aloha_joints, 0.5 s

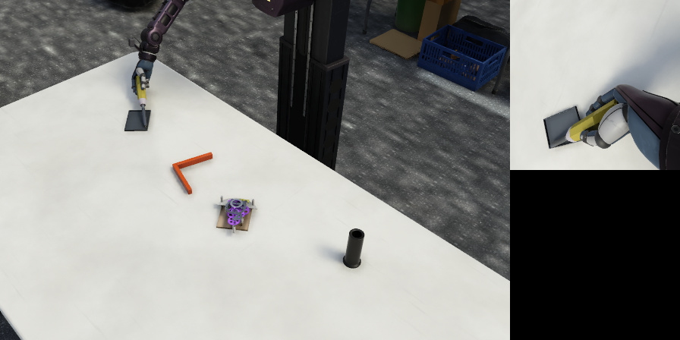R joints 11 57 -46 80 84 -22 91, 451 -282 49, 42 82 -38, 32 -53 -79, 22, tips 13 14 104, 20 47 105, 6 49 105, -9 37 47, -18 35 43. Torso joints 772. Base. Camera 1107 1310 1164, -44 -60 -66, -81 59 1
[0.195, 0.987, -0.796, 1.396, 1.474, -0.391, 1.591, 0.27, 0.013, 0.014, 0.104, 0.020, 0.047, 0.105, 0.006, 0.049, 0.105, -0.009, 0.037, 0.047, -0.018, 0.035, 0.043, 0.772, 0.000, 0.000, 0.000]

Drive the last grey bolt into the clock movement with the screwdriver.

[0.225, 1.045, -0.783, 1.437, 1.498, -0.443, 1.484, 0.08, 0.010, 0.025, 0.102, 0.019, 0.043, 0.104, 0.005, 0.040, 0.101, -0.008, 0.037, 0.047, -0.018, 0.035, 0.043, 0.772, 0.000, 0.000, 0.000]
